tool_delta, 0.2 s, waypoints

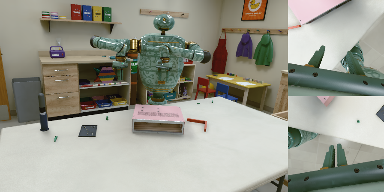R -153 334 1470, -1 100 -1, -57 -1 -82, 7. L 154 336 1521, 0 100 -1, -76 1 65, 56. Base. Camera 600, 1 30 95, 100 -4 0

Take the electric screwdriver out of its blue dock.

R499501501500500500501 L501500500500500500500 B502488502
